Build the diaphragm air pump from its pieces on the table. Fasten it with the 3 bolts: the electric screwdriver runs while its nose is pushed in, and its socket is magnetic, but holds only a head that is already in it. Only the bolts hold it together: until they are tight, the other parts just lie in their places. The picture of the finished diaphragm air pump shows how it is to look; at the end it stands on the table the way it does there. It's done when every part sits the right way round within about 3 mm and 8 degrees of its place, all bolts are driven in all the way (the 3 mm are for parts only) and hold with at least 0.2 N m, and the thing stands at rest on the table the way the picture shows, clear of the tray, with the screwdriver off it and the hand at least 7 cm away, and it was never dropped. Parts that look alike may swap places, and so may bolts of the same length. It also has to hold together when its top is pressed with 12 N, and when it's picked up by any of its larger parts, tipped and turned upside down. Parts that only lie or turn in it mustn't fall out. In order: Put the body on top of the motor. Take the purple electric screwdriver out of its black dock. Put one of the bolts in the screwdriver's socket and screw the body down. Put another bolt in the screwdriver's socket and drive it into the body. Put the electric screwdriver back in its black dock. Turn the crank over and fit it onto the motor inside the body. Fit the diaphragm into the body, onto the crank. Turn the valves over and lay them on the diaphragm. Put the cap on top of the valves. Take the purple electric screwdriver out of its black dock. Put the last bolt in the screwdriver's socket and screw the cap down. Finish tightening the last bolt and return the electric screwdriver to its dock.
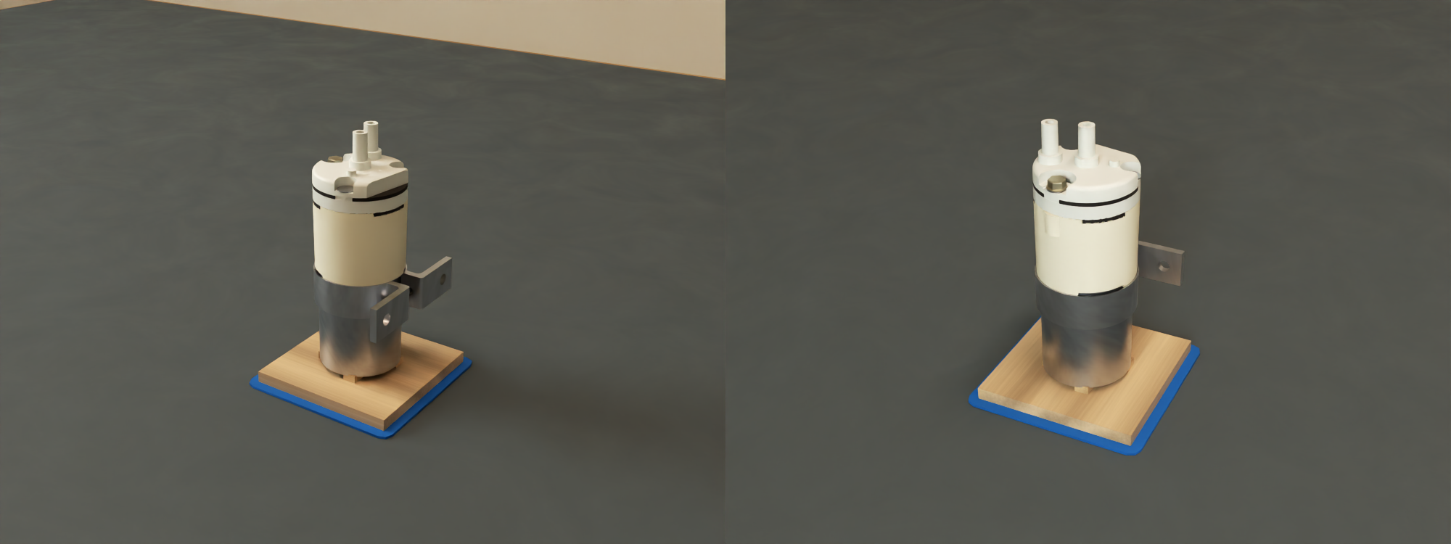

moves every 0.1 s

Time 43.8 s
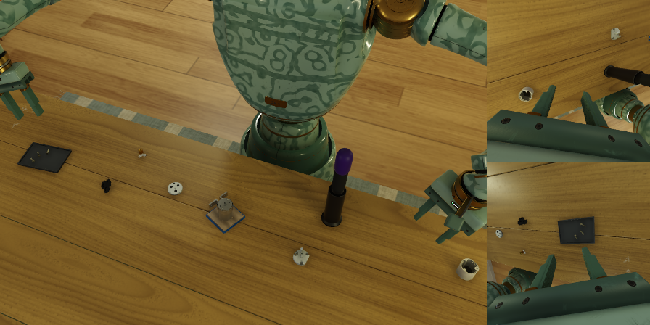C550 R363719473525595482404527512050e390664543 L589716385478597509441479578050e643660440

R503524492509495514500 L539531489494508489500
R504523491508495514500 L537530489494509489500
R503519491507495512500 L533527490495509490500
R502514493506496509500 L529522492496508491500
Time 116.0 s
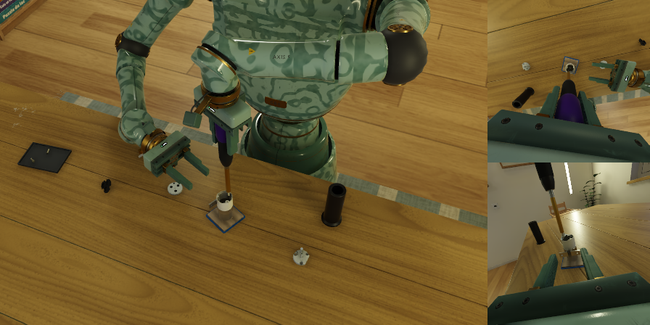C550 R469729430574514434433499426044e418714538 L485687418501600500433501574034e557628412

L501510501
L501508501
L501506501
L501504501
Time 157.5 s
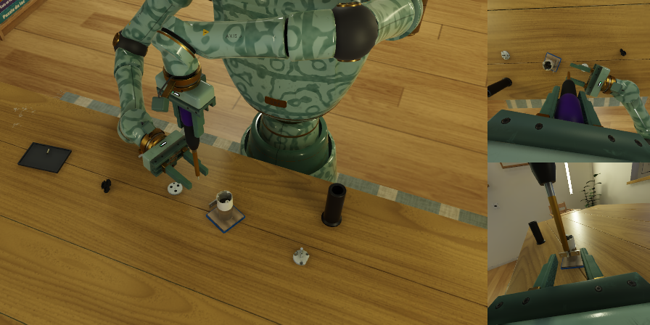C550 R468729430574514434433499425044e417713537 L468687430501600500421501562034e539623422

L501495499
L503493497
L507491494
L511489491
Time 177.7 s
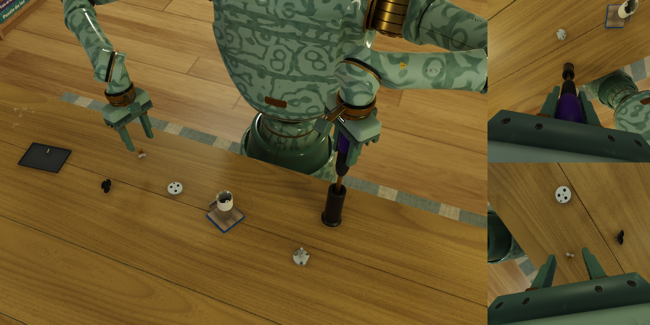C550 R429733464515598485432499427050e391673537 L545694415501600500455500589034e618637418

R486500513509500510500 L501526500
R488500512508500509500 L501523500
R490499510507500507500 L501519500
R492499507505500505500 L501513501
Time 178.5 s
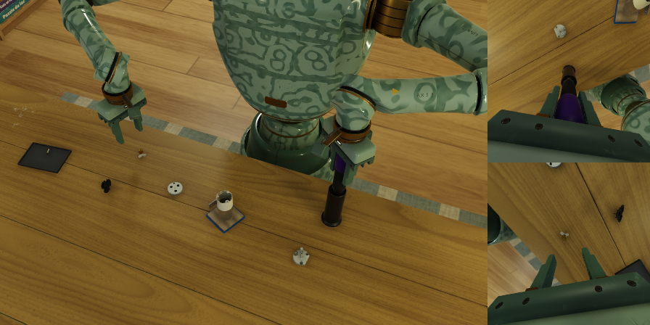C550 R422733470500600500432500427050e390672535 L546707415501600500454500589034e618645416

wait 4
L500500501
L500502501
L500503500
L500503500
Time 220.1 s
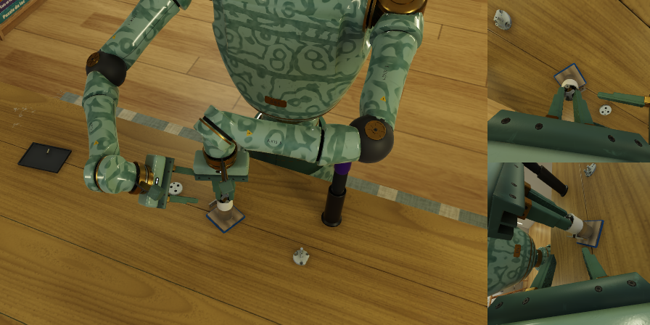C550 R468730425579556525481561423050e415690482 L484727417503600500400503508018e555678413

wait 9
L501501500
hold
hold
L501502500
hold
hold
hold
hold
hold
hold
hold
hold
L502501500
hold
hold
hold
hold
hold
hold
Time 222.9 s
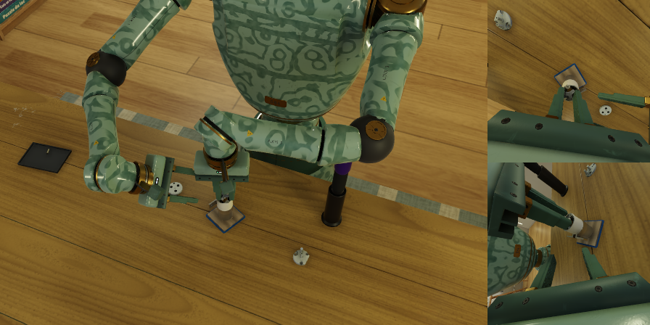C550 R468730425579556525481561423050e415690482 L484727417503600500400502507018e555678413

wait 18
L501502500
L500502500
hold
hold
L501502501
hold
hold
hold
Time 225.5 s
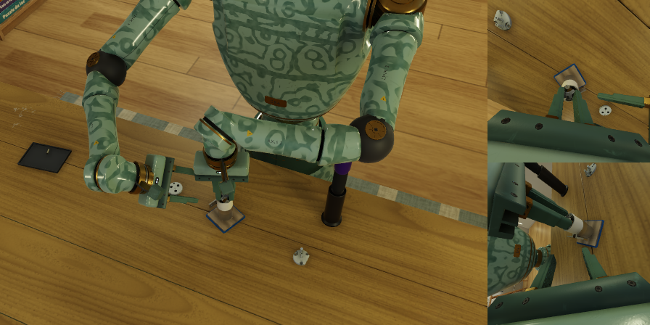C550 R468730425579556525481561423050e415690482 L484727417502600500400502508018e555678413

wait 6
L501502500501500500509
hold
hold
hold
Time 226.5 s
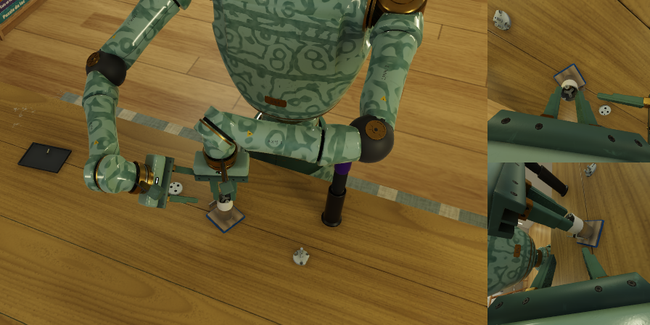C550 R468730425579556525481561423050e415690482 L484727416502600501400502508027e555678413

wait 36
L501502501
hold
hold
hold
hold
hold
hold
hold
hold
hold
hold
hold
hold
hold
hold
hold
hold
hold
hold
hold
hold
hold
hold
hold
hold
hold
hold
hold
hold
R499500500
R498500501502501501500
R495500501503504503500 L501500500
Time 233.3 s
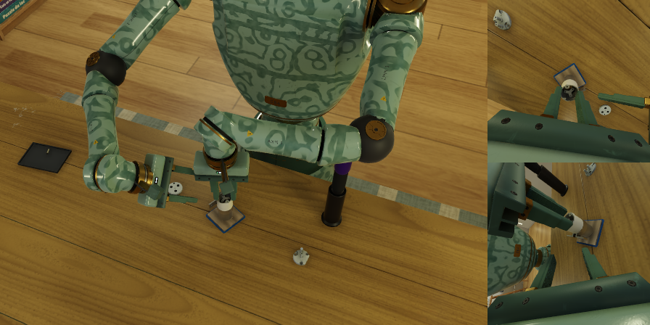C550 R468730425579556525481562424050e414690482 L484727417502600501400502508027e555678413

R492499500505506504500 L501497500
R489498501507509505500 L500495500
R486497502509511506500 L500493501
R484497503510513506500e492501511 L501491502
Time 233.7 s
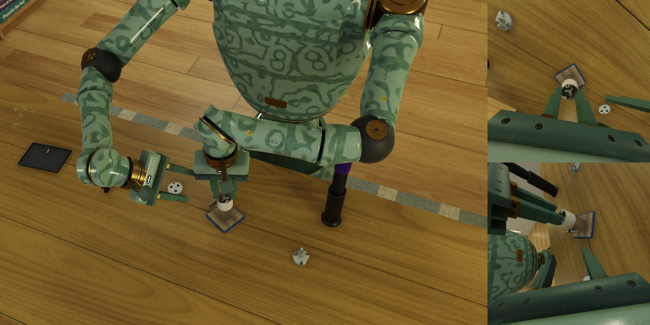C550 R463729426578559521467567434050e411689486 L484725417502600501400502508027e555676412

R483497503510514507500 L501488501
R483498503510513507500 L501486500
R483497503510512507500 L501486500
R484497503511513507500 L501486501
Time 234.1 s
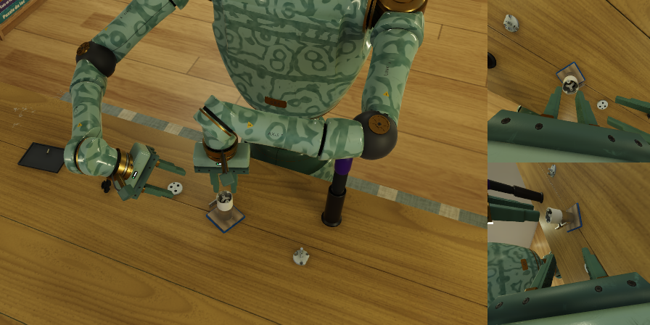C550 R456728427575565515448571453050e407688490 L485720417502600501400502508027e555672411

R483497503511513507500 L500485501
R482498504511513507500 L500484500e499491498
R482497504510513508500 L501483498500501500500
R481497504511514508500 L503484496500502500500
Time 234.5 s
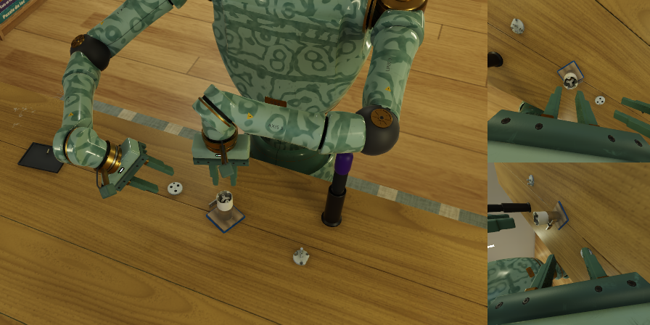C550 R448727428570570511433570476050e403686494 L485713416502600501400502508027e555668410

R482497505511514507500 L505486494500502500500
R482498505511514507500 L505488493500503500523
R481498505511513508500 L506489492500504500500
R481498505511513508500 L508490489500505500500
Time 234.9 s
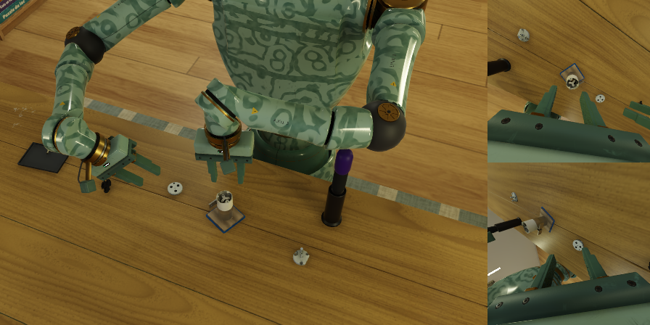C550 R440725430564576509423564503050e400683497 L487708413502600501401502513050e557664409

R482498504510513508500 L511490486500506500500
R481498504510514508500 L514491484500507500500
R481497505511514507500 L515493484500508500500e513502498
R481496506511514507500 L516494482500509500500
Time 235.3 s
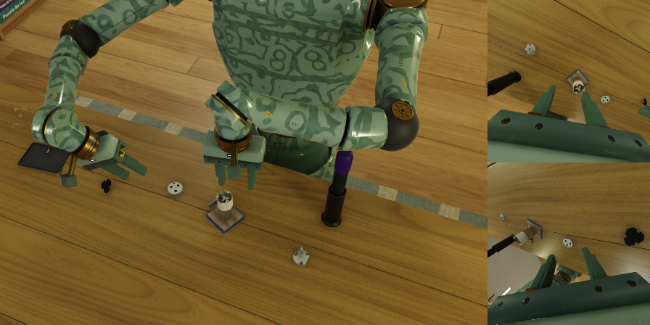C550 R431724432557582509420553529050e398680499 L492704407502600501403502523050e562663407

R481496506511513507500 L517494480500509500500
R481497505511513508500 L518493479499509500500
R482497503511513508500 L518493480499509500500
R483496504511513508500 L517493481500509500500
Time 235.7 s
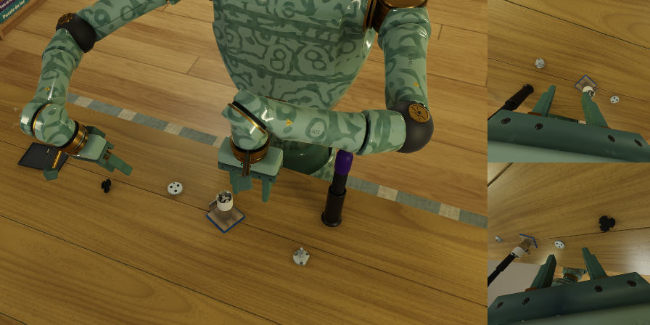C550 R423723434550586512423537552050e397676500 L499701398502600500407501536050e569663406

R484496504510513507500 L516493482500508500500
R483497505510513507500 L515494483500508500500e510503499
R482497505510513507500 L514494484500508500500
R482496505511513507500 L513495485500507500500
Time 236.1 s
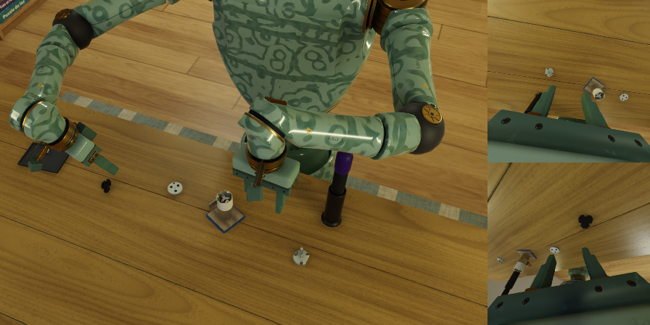C550 R416722436544588516433520571050e396673499 L506698390501600500412501548050e573663406

R482495505510513508500 L511496488499505500500
R484497504509511507500 L509498491499504500500
R487498503508509505500 L507498492500504500500
R491498502506507504500 L505498494
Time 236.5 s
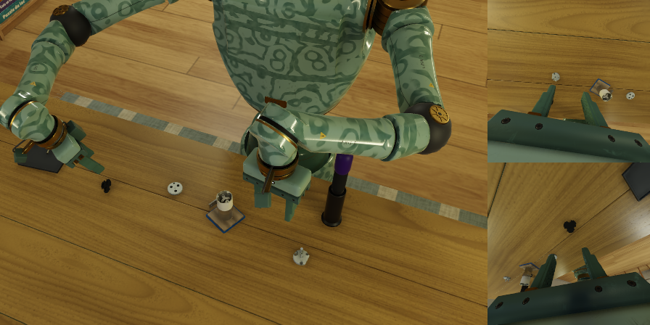C550 R409720437539590521445504583050e396669497 L510697385501600500416501554050e576663406

R494498503504505503500 L503499497500501500500
R497498503502503502500 L502499499
R499499501
hold
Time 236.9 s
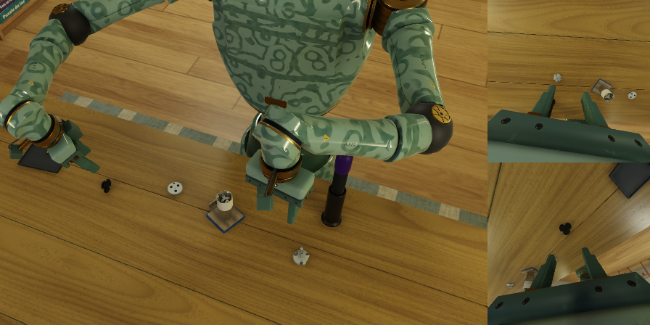C550 R407720438537590523449499586050e396669497 L511697384501600500416501555050e576663406

hold
hold
L500499501
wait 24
R500500501
R501506501 L499504501e504490497
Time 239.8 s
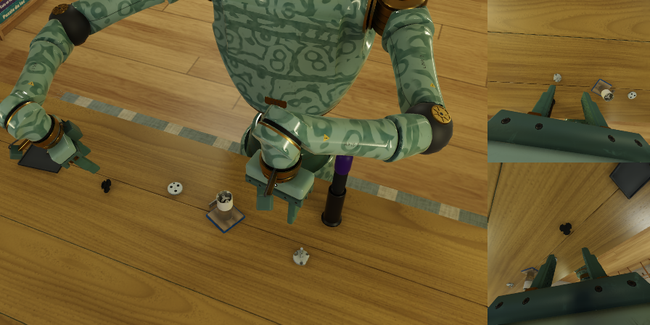C550 R407720438537590523449499586050e396669497 L511697384501600500416501554050e576663406

R501514500e496508499 L499513500e508483493
R501521500501500500500e493513498 L500521499e509487491
R500524500e492517499 L501524498501500500500e508495491
R500522500e491518500 L501521500e506498492
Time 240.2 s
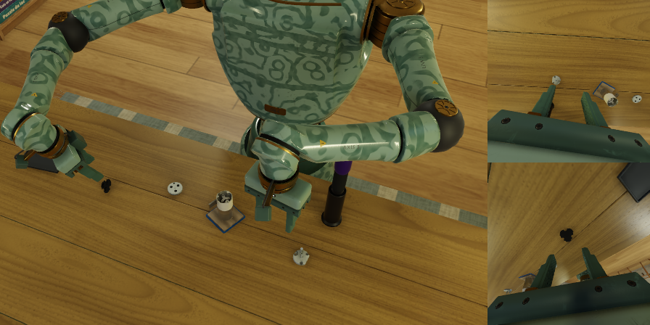C550 R407729438537590524449498586050e393674497 L510706384501600500416501554050e579659403

R500515501 L501514501500500501500e504497494
R500506501499500500500 Le503492498
R501499501e498497501
hold
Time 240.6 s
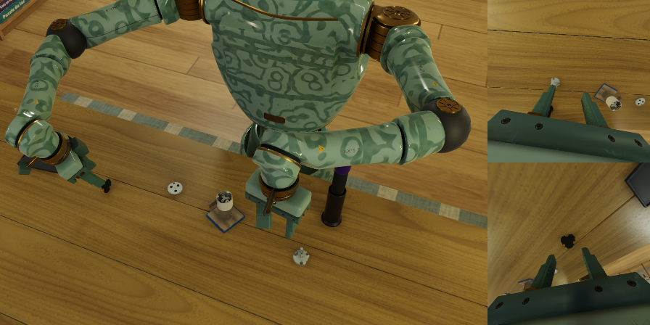C550 R407732438537590523449499586050e391677497 L510709384501600500416500554050e581656401

hold
hold
L500500501
hold
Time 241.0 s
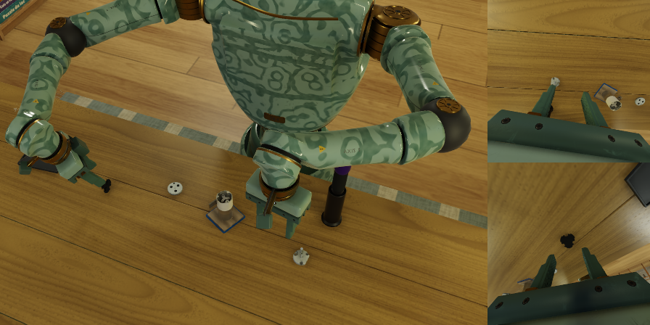C550 R407732438537590523449499586050e391677497 L511709384501600500416500554050e581657401

hold
hold
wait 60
R500501500500500499500
R499502500501499498500
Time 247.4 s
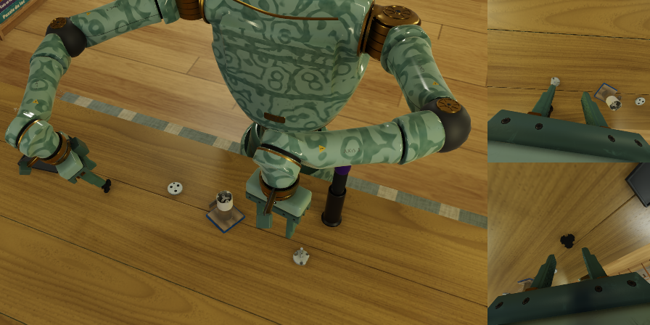C550 R407733438538590523449499586050e391677497 L511709384501600500416500554050e581657401

R499505500503499495500
R499508500504499493500
R499510500504498492500
R498511499504497491500
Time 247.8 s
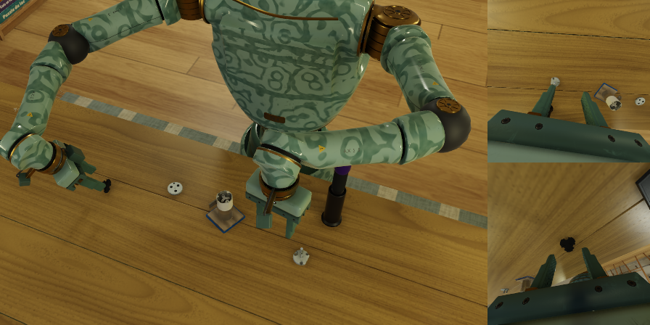C550 R407737438546584530446500584050e393679493 L510709384501600500416500554050e581657401

R500513500505498491500
R502514501505498492500
R502511502503499494500
R502508503502499496500
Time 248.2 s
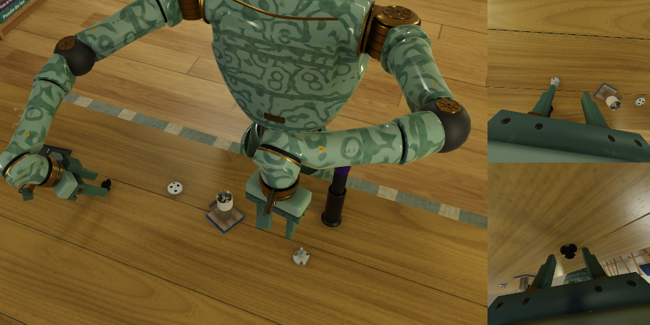C550 R407742438555576535445501583050e398682486 L510709384501600500416500554050e581657401

R503506504
R503504503
hold
hold
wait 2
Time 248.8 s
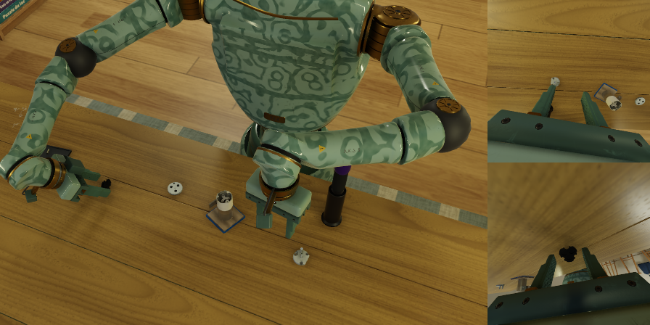C550 R408744439555575536444501583050e398683485 L511709384501600500416500554050e581657401

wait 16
R501500501
R503501501
R504502502501500499500
R504503502501499499500
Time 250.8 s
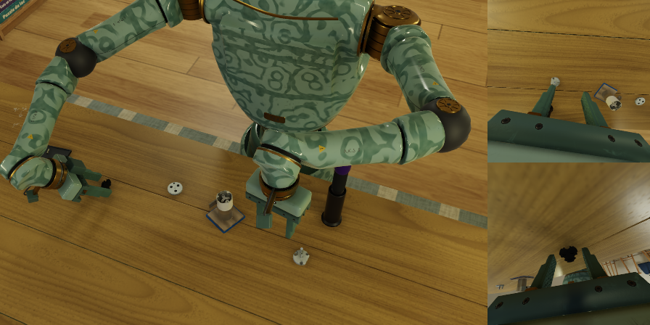C550 R409744439555575537444500583050e398683486 L511709384501600500416500554050e581657401

R504504502501499499500
R504503503
R503502503501500500500
hold
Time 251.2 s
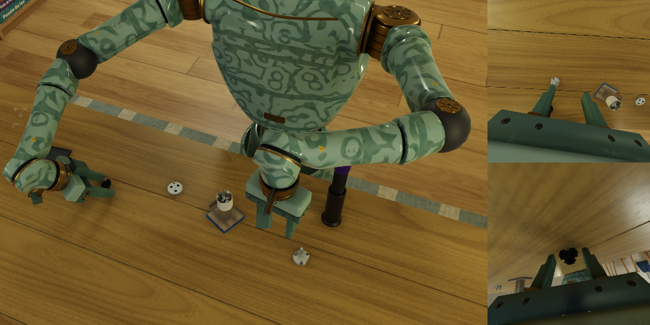C550 R410746440555574538443500582050e398684486 L510709384501600500416500554050e581657401

hold
hold
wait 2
R500499500500500500482
hold
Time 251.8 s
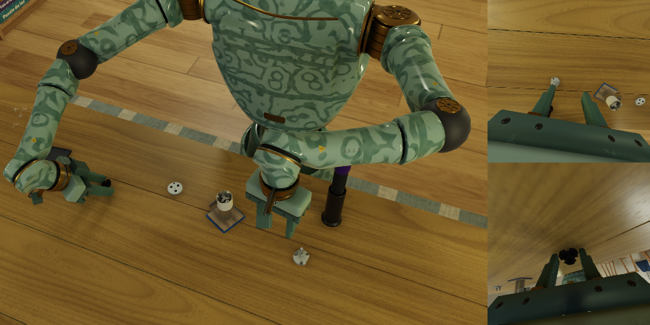C550 R410746440555574539443499582035e398684485 L511709384501600500416500554050e581657401

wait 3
R501500501500500500496
hold
hold
R500499500
hold
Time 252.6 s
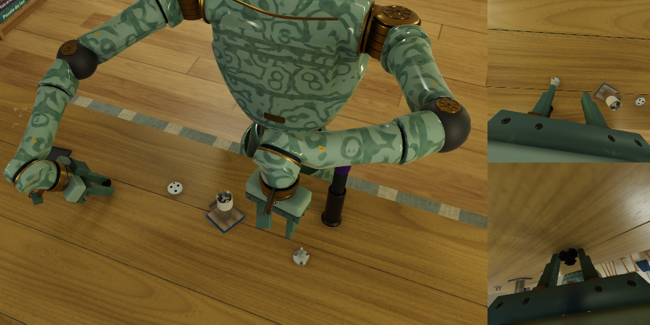C550 R410746440555574539443499582035e398684485 L511709384501600500416500554050e581657401

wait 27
R500498501
R500496500
R501492500
R502488500499499500500
